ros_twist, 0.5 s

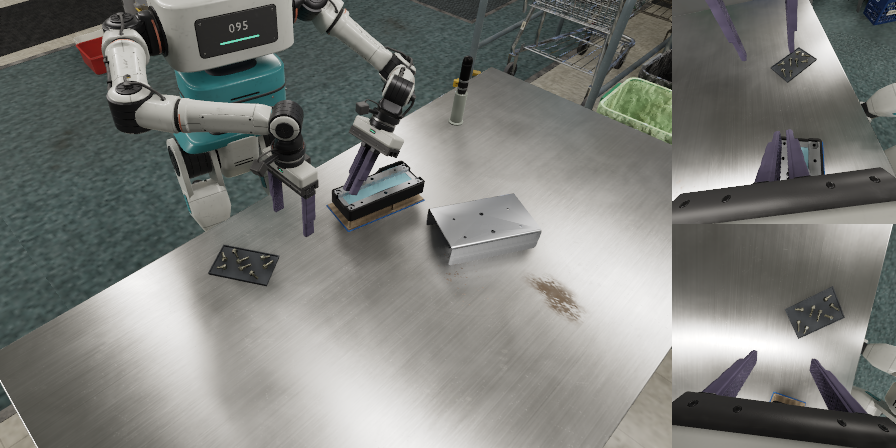R 531 -59 913, 0 1 -100, -98 -22 0, 96. L 479 127 884, 12 -53 -84, -98 -21 -1, 10. Base. Camera 1323 -411 1745, -61 36 -70, 50 87 1

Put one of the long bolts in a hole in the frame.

right_twist: {linear: {x: -0.003, y: -0.032, z: 0.000}, angular: {x: -0.01, y: 0.01, z: -0.07}}
right_gripper: {position: 0.096}
left_twist: {linear: {x: 0.009, y: -0.028, z: 0.000}, angular: {x: 0.00, y: 0.01, z: -0.06}}
left_gripper: {position: 0.010}
cmd_vel: {linear: {x: 0.000, y: 0.000}, angular: {z: 0.478}}
